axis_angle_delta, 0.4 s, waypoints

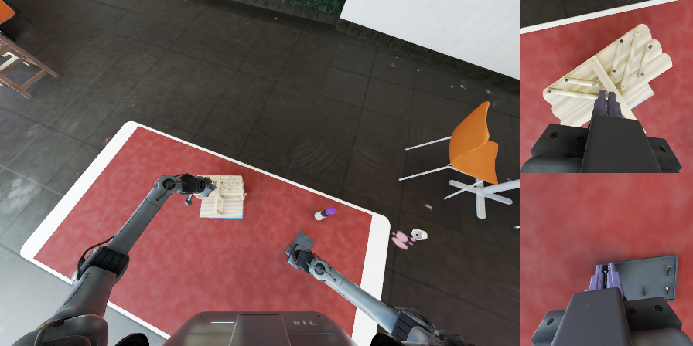R 158 -162 25, 13 17 -98, 81 -59 0, 10. L 473 246 185, 24 -22 -95, -71 -71 -1, 6. Base. Head 0 69. Camera 216 0 1050, 36 0 -93, 0 -100 0

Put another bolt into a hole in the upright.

right position: 0.0 0.0 -0.2; gripper: 1.0
left gripper: 0.0
base: 0.0 0.0 0.0
head: 0.1 0.0
